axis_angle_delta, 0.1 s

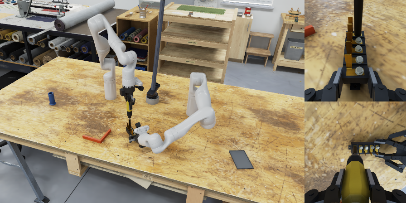R 413 -21 209, 0 1 -100, 69 72 1, 31. L 479 40 27, -61 -62 -49, -72 69 1, 36. Camera 1671 512 1078, -81 -25 -53, -31 95 3

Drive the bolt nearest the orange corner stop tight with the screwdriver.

right position: 0.0 0.0 -0.1; rotation: -0.34 0.92 -0.21 0.2; gripper: 0.0
left position: 0.1 0.1 -0.2; rotation: 0.52 -0.84 0.14 0.5; gripper: 2.7
